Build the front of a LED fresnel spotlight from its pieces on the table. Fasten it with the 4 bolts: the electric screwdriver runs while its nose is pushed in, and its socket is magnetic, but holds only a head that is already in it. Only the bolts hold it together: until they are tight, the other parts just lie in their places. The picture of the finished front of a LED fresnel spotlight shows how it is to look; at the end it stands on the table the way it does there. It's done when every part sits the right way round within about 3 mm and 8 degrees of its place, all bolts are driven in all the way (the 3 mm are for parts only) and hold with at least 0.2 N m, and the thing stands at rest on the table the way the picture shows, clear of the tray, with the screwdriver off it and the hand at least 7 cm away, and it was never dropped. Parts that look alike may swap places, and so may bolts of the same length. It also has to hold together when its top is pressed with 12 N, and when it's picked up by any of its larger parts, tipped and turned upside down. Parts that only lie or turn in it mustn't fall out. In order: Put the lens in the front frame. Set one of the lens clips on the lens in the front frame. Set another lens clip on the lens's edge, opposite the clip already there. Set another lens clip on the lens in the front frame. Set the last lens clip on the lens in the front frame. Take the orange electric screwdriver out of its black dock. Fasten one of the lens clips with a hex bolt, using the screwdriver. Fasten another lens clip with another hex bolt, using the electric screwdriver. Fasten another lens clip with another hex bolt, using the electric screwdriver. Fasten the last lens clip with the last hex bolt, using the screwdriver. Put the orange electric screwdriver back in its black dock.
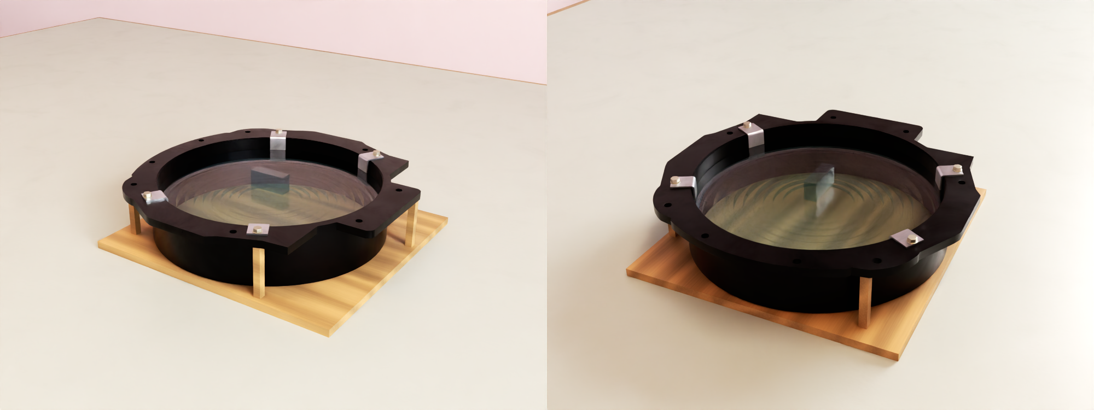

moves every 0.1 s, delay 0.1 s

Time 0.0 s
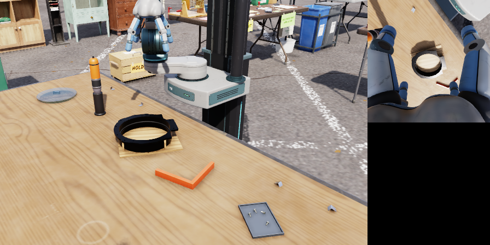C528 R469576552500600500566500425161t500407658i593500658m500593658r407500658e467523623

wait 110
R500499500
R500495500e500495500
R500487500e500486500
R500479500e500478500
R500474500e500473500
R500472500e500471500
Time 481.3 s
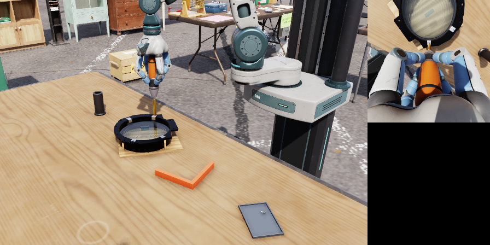C528 R473603532500600500451500587027t500477656i525500656m500523657r478500657e537506529

R500496500t499526485i462495475m496459470r543496467
R499495500t499527484i462495475m496459470r544496467
R500492500t499528484i462495475m496459470r544496467
R500491500t499527484i462495475m496459470r543496468
R500495500t499526485i462495475m496459470r543495468
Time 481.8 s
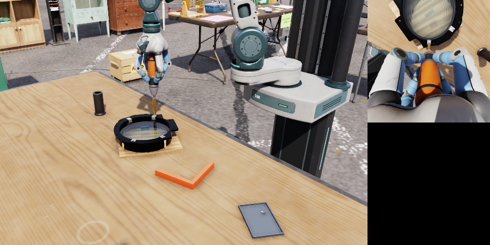C528 R473601532500600500451500587028t500477656i525500656m500523657r478500657e538505529

R500497500t499526485i462495475m496459470r543496468
Rt499527485i462495475m496459470r543496468
Rt499527484i462495474m496459470r543496467
Rt499527484i462495474m496459469r543496467
Rt499527485i462495475m496459470r543496468
Rt499527485i462495475m496459470r543496468
Rt499527485i462495475m496459470r543496468
Rt499527485i462495475m496459470r543496468
Rt499527484i462495474m496459469r543496467
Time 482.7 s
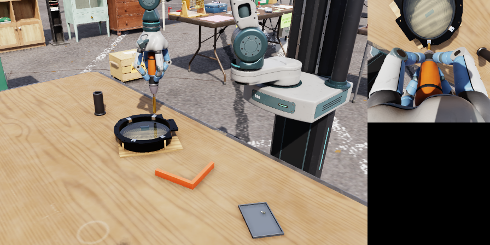C528 R473600532500600500451500587028t500477656i525500656m500523657r478500657e539505529

Rt499527484i462495474m496459469r543496467
Rt499527485i462495475m496459470r543496468
Rt499527485i462495475m496459470r543496468
Rt499527485i462495475m496459470r543496468
Rt499527484i462495474m496459469r543496467
Rt499527484i462495474m496459469r543496467
Rt499527485i462495475m496459470r543496468
Rt499527485i462495475m496459470r543496468
Rt499527485i462495475m496459470r543496468
Rt499527484i462495474m496459469r543496467
Rt499527484i462495474m496459469r543496467
Rt499527485i462495475m496459470r543496468
Rt499527485i462495475m496459470r543496468
Rt499527485i462495475m496459470r543496468
Rt499527484i462495474m496459469r543496467
Rt499527484i462495474m496459469r543496467
Rt499527485i462495475m496459470r543496468
Rt499527485i462495475m496459470r543496468
Rt499527485i462495475m496459470r543496468
Rt499527484i462495474m496459469r543496467
Rt499527484i462495474m496459469r543496467
Rt499527485i462495475m496459470r543496468
Rt499527485i462495475m496459470r543496468
Rt499527485i462495475m496459470r543496468
Rt499527484i462495474m496459469r543496467
Rt499527484i462495474m496459469r543496467
Rt499527485i462495475m496459470r543496468
Rt499527484i462495474m496459469r543496468
Rt499527485i462495475m496459470r543496468
Rt499527484i462495474m496459469r543496467
Rt499527484i462495474m496459469r543496467
Rt499527485i462495475m496459470r543496468
Rt499527484i462495474m496459469r543496468
Rt499527484i462495474m496459469r543496467
Rt499527484i462495474m496459469r543496467
Rt499527484i462495474m496459469r543496468
Rt499527484i462495474m496459469r543496468
Rt499527485i462495475m496459470r543496468
Rt499527485i462495475m496459470r543496468
Rt499527484i462495474m496459469r543496467
Rt499527484i462495474m496459469r543496467
Rt499527484i462495474m496459469r543496468
Rt499527484i462495474m496459469r543496468
R502495497t499527484i462495474m496459469r543496468
R505490492500501500500t499527485i462495475m496459470r543496468
R512488483t499527485i462495475m496459470r543496468
R519489474t499527484i461495474m496459469r543496467
R525491466500501500500t499527484i461495474m496459469r543496467
R528492461500502499500t499527484i461495474m496459469r543496468
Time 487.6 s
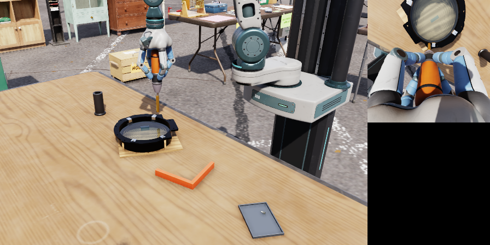C528 R477597525500600500451500587028t500477656i525500656m500523657r478500657e545504526

R529492459t499527484i461495474m496459469r543496468
R528493459500501500500t499527484i461495474m496459469r543496468
R529494460500502500500t499527484i461495474m496459469r543496468
R529495460t499527484i461495474m496459469r543496468
R529496459500501499500t499527484i461495474m496459469r543496468
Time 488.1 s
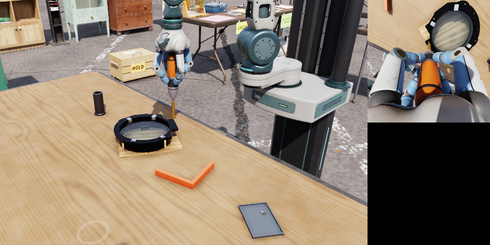C528 R491594506500600500454500589028t500477656i525500656m500523657r478500657e559503519

R529498459500501499500t499527484i461495474m496459469r543496468
R528499459500501500500t499527484i461495474m496459469r543496468
R528500459500501500500t499527485i461495474m496459469r543496468
R529500459499502500500t499527485i461495474m496459469r543496468
R529499458t499527484i461495474m496459469r543496467
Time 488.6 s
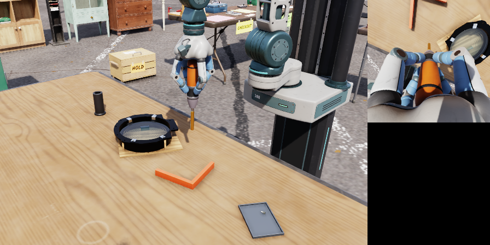C528 R509593482501600501456499590028t500477656i525500656m500523657r478500657e569503513

R529499458500501500500t499527484i461495474m496459469r543496467
R528500458500501500500t499527484i461495474m496459469r543496468
R528500458499501500500t499527484i461495474m496459469r543496468
R529499459499502499500t499527485i461495474m496459469r543496468
R528502459t499527485i461495474m496459469r543496468
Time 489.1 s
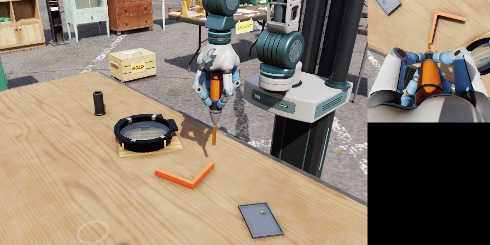C528 R525594459500600501459500591028t500477656i525500656m500523657r478500657e573504506

R527507459500501500500t499527484i461495474m496459469r543496467
R527512460t499527484i461495474m496459469r543496467
R527516461499501500500t499527485i461495474m496459469r543496468
R526519463499502500500t499527485i461495474m496459469r543496468
R526519464t499527484i461495474m496459469r543496467
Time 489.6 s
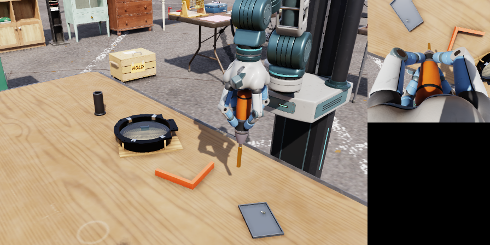C528 R540599437501600501461499592028t500477656i525500656m500523657r478500657e574506493

R525518464499501500500t499527484i461495474m496459469r543496467
R524517464499501500500t499527485i461495474m496459469r543496468
R519514471500501500500t499527485i461495474m496459469r543496468
R513509480t499527485i461495474m496459469r543496468
R507504490499501500500t499527484i461495474m496459469r543496467
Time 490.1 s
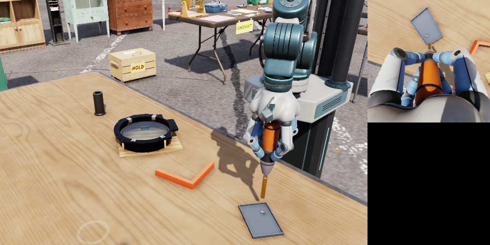C528 R553609418501600502464499593028t500477656i525500656m500523657r478500657e576511477

Rt499527484i461495474m496459469r543496467
Rt499527485i461495474m496459469r543496468
Rt499527485i461495474m496459469r543496468
Rt499527485i461495474m496459470r543496468
Rt499527484i461495474m496459469r543496467
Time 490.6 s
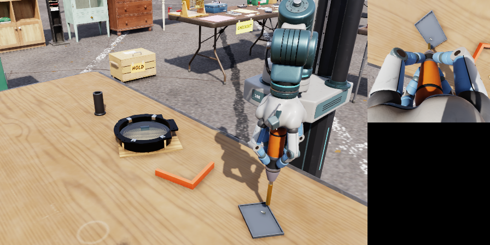C528 R555611415501600501465500593028t500477656i525500656m500523657r478500657e577512475

Rt499527484i461495474m496458469r543496467
Rt499527485i461495474m496458469r543496468
R500499500t499527485i461495474m496458469r543496468
Rt499527485i461495474m496459469r543496468
Rt499527485i461495474m496459469r543496468
Rt499527485i461495474m496458470r543496468
Rt499527484i461495473m496458469r543496467
Rt499527484i461495474m496458469r543496467
Rt499527485i461495474m496458469r543496468
Rt499527485i461495474m496458469r543496468
Rt499527485i461495474m496458469r543496468
Rt499527485i461495474m496458469r543496468
Rt499527485i461495474m496458469r543496468
Rt499527485i461495474m496458469r543496468
Rt499527485i461495474m496458469r543496468
Rt499527485i461495474m496458469r543496468
Rt499527485i461495474m496458469r543496468
Rt499527484i461495474m496458469r543496468
Rt499527484i461495474m496458469r543496468
Rt499527485i461495474m496458469r543496468
Rt499527485i461495474m496458469r543496468
Rt499527485i461495474m496458469r543496468
Rt499527484i461495474m496458469r543496468
Rt499527484i461495474m496458469r543496468
Rt499527485i461495474m496458469r543496468
Rt499527485i461495474m496458469r543496468
Rt499527485i461495474m496458469r543496468
Rt499527485i461495474m496458469r543496468
Ri461495474m496458469r543496468
Ri461495474m496458469r543496468
Ri461495474m496458469r543496468
Ri461495474m496458469r543496468
Ri461495474m496458469r543496468
Ri461495474m496458469r543496468
Ri461495474m496458469r543496468
Ri461495474m496458469r543496468
Ri461495474m496458469r543496468
R499499499i461495474m496458469r543496468
R496500496i461495474m496458469r543496468
R494502493i461495474m496458469r543496468
